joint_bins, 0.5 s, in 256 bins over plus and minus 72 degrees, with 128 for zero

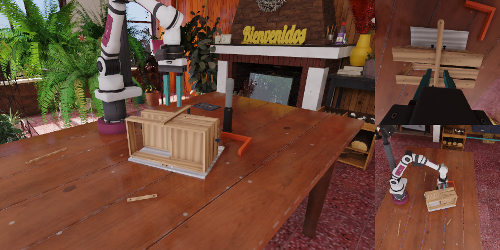R joints -2 25 93 -21 73 -130, 414 9 203, 0 -1 -100, 93 36 0, 30. Camera 954 -446 395, -67 65 -36, 69 72 -1

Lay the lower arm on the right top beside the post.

147 137 106 134 144 124 109
